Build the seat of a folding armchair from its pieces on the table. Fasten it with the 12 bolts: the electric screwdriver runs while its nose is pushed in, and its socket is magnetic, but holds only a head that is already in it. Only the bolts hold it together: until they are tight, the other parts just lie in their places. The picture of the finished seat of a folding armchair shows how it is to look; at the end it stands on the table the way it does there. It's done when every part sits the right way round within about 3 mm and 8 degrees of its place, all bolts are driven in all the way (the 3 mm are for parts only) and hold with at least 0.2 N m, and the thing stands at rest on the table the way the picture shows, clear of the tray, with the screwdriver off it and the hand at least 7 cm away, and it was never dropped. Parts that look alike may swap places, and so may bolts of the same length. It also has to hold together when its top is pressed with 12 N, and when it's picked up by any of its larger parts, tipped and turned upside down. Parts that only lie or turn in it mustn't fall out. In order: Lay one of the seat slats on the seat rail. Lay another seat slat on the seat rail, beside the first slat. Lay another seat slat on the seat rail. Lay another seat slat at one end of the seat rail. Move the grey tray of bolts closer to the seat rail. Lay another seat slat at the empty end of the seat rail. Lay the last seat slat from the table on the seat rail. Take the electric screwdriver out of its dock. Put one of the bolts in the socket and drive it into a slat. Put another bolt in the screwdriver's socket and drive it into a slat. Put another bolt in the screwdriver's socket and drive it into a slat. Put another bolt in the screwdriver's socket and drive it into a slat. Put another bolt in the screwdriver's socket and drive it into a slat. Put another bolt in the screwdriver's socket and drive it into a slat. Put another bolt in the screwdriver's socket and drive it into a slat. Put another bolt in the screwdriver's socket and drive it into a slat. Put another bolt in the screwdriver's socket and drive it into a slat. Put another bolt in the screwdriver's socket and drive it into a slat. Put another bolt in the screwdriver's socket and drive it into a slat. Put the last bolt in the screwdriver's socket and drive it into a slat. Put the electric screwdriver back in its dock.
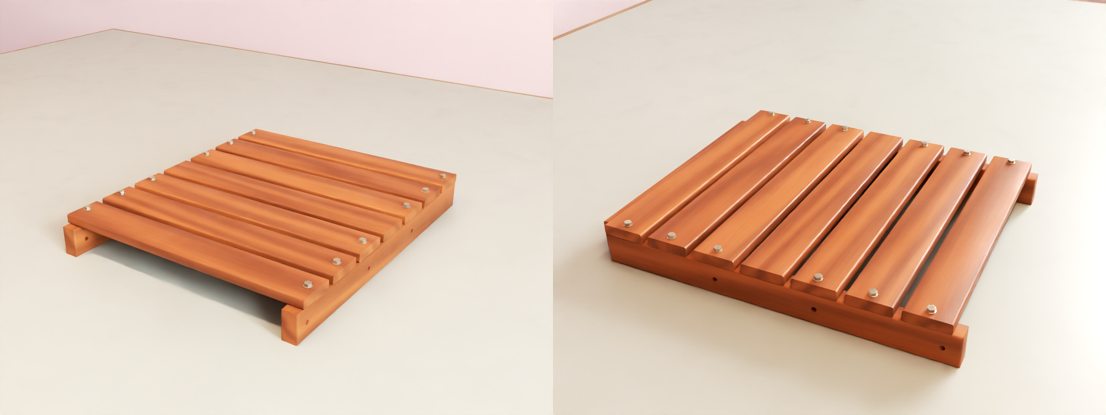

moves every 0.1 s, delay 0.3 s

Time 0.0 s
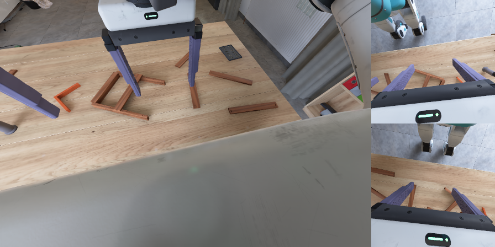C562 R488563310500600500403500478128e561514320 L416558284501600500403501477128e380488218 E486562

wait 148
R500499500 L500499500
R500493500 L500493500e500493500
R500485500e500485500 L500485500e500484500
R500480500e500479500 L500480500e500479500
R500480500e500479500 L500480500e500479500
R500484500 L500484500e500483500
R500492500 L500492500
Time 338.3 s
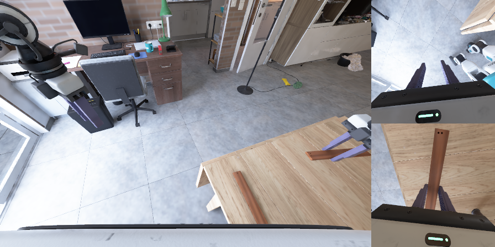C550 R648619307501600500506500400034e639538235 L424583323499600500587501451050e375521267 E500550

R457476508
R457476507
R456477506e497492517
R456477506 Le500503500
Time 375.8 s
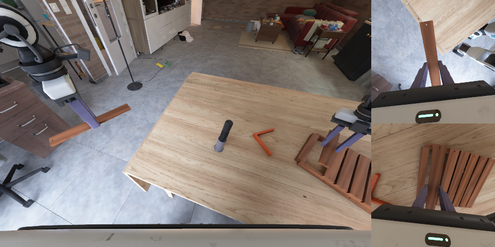C550 R662624317506599487567486427035e633546257 L424583323500600500564500423035e374523266 E500550

hold
hold
hold
hold
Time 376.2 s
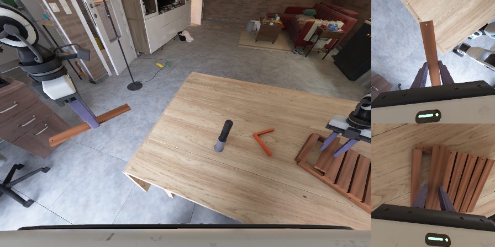C550 R667633316513598485563480425035e631549259 L424583323500600500564500423035e374523266 E500550

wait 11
R501501499
R501504499
R501505499
R500504500
R499503500
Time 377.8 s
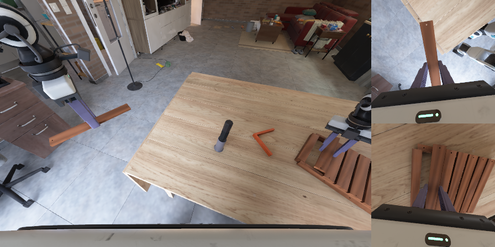C550 R667633316513598485563481425035e631549259 L424583323500600500564500423035e374523266 E500550

R499503500
R499503500
R500503500
R500502500
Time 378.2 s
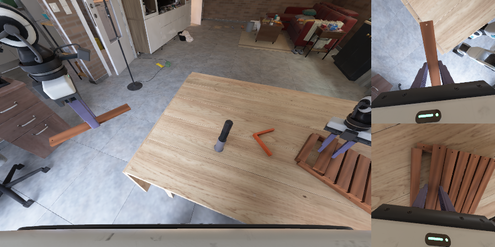C550 R667635316513598485563481425035e631549259 L424583323500600500564500423035e374523266 E500550

R500501500
R500501500
R500502500
hold
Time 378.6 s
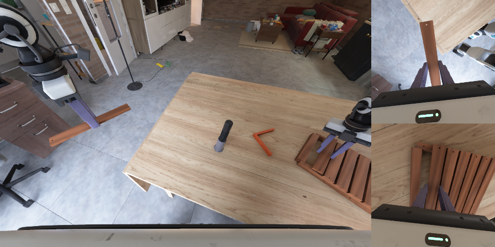C550 R667636316512598485563481425035e631550260 L424583323500600500564500423035e374523266 E500550

R500501500
R500501500
R500501500
R500501500500500500514
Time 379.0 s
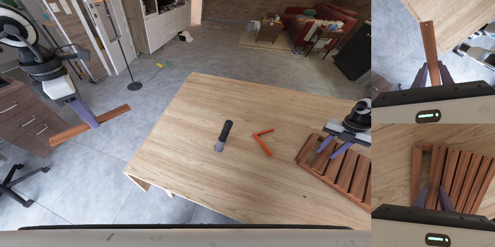C550 R667637316512598485563481425035e631550260 L424583323500600500564500423035e374523266 E500550

R500501500500500500505
hold
hold
hold
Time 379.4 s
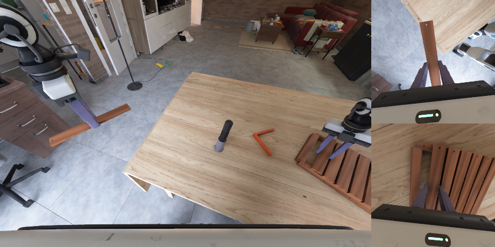C550 R667637316512598485563481425036e631550260 L424583323500600500564500423035e374523266 E500550

hold
R501500500
R501499500
R501499499
hold
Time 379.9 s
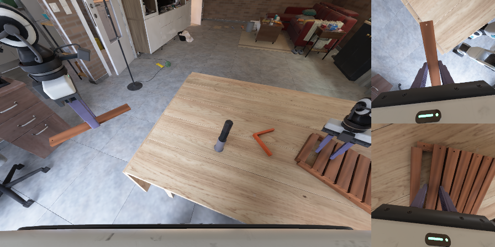C550 R667637316513598485563481425040e631550260 L424584323500600500564500423035e374523266 E500550

R500499499
hold
R500499500
R500499501
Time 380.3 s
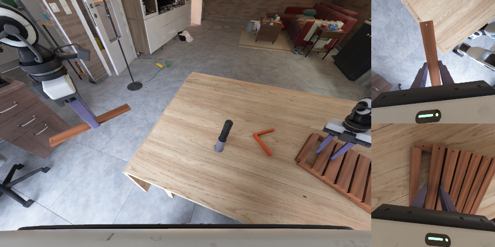C550 R668637316513598485563481425040e631550260 L424583323500600500564500423035e374523266 E500550

R500499502
R499499501
hold
hold
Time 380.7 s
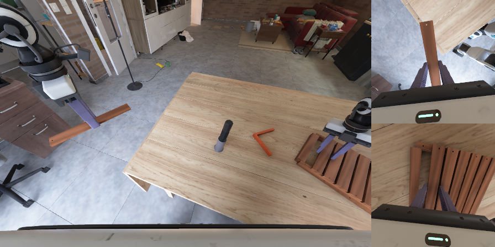C550 R668636316513598485563481425040e631550259 L424583323500600500564500423035e374523266 E500550

hold
hold
R500494500
R500487500501500501507
R498480499505500505500
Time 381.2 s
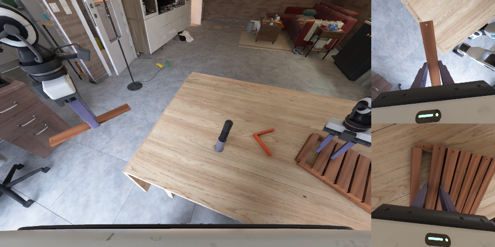C550 R667636316513598485563481425040e631550260 L424583323500600500564500423035e374523266 E500550

R496475497510500508510
R496477496510500508500
R497484497507500507500
R498492499504500504500
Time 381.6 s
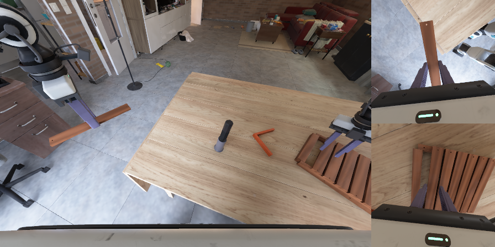C550 R667630315508599491564488424040e633548256 L424584323500600500564500423035e374523266 E500550

hold
hold
hold
hold
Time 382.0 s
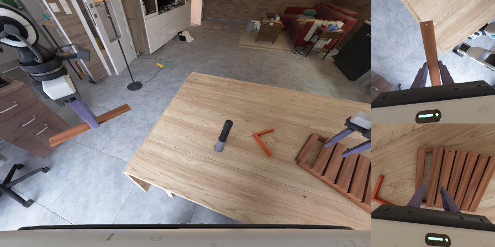C550 R666624314501600500564500423050e636544247 L424584323500600500564500423035e374523266 E500550

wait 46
R499498500
R498491500
R493484500
R479482501
R465481502
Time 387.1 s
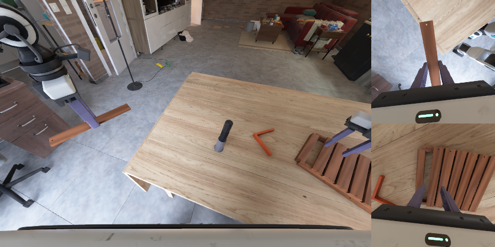C550 R665623314500600500564500423050e636544246 L424583323500600500564500423035e374523266 E500550

R458481502
R456481502
R454482501
R453482501
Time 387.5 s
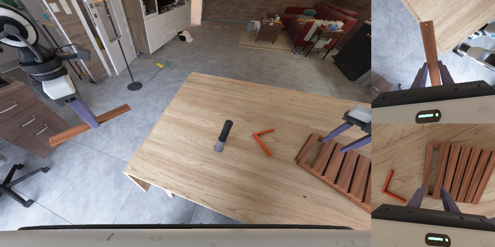C550 R654615315501600501564500423050e637541243 L424583323500600500564500423035e374523266 E500550

R453481503
R453481505
R453480505
R453480503e496496517
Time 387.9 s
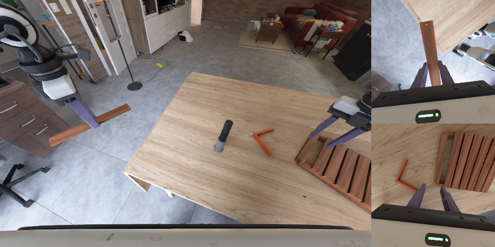C550 R634606316501600501564500423050e638540241 L424583323499600500564500423035e374523266 E500550

R453479502
R453480503
R454481502
R456481502e491495524
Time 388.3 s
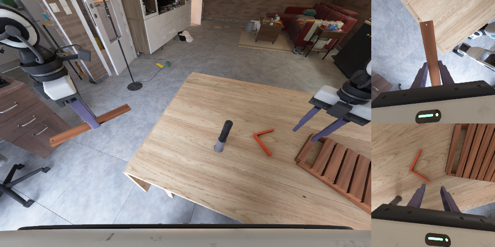C550 R615599318501600501564500423050e636540247 L424584323499600500564500423035e374523266 E500550

R460483502 Le501504500
R465486503e489496523
R471489503 Le500502500
R478491501e492494513 L500499500
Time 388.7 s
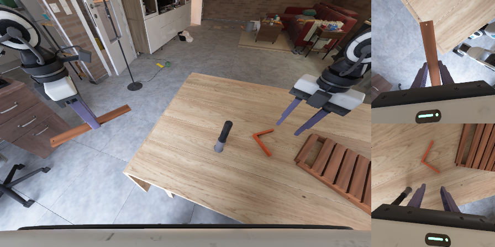C550 R593589319501600501564500423050e633539258 L424584323499600500564500423035e374523266 E500550

R489496500 Le500503500
Re499497501
Le500503500
Re501497498
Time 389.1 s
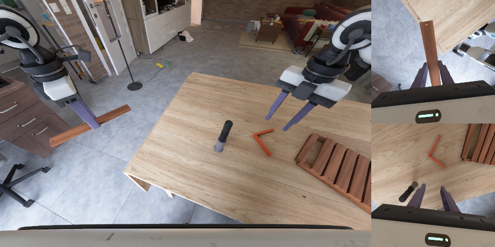C550 R581585320501600500564500423050e629539267 L424584323500600500564500423035e374523266 E500550

Le501503500
Re501497499
Le501504500
Re501497499
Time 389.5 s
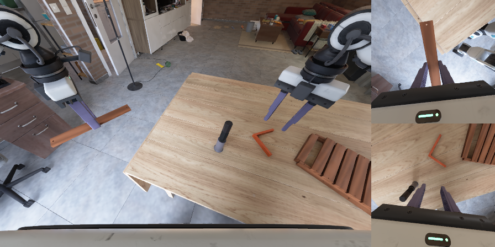C550 R581585320500600500564500423050e628539267 L423585323500600500564500423035e374524266 E500550

hold
hold
hold
B500500498
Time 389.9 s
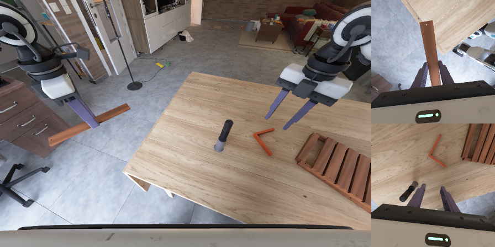C550 R581583320501600500564500423050e628537267 L423583323499600500564500423035e374522266 E500550

R502500499 L502500501500501500500 B500500494
R504500496500501500500 L505499503 B500500489
R507500494500502500500 L507499505500502500500 B500500483
R509500494500503500500 L508500506500502500500 B500500477
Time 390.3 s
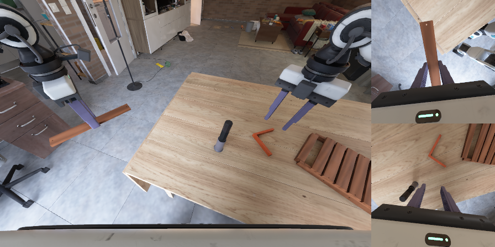C550 R581584320501600500564500423050e628537267 L424584323500600500564500423035e374522266 E500550

R509500494500503501500 L510500507500502500500 B500500472
R509500493500502501500 L510500507500503500500 B500500467
R509500493500502500500 L509500506500503500500 B500500462
R508500493500502500500 L509500505500502500500 B500500457
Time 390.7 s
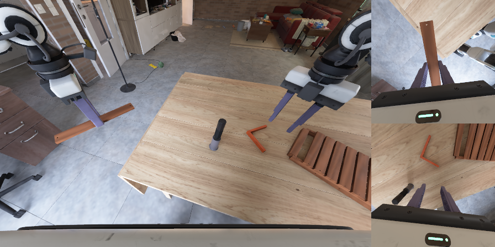C550 R585584318500600500561500421050e630537265 L427584325500600500562500421035e376522268 E500550

R508500493500502500500 L509500505500502500500 B500500452
R508500493500502500500 L509500506501502500500 B500500447
R507500494499503500500 L509499506501502500500 B500500443
R507500494 L508499504500502500500 B500500439
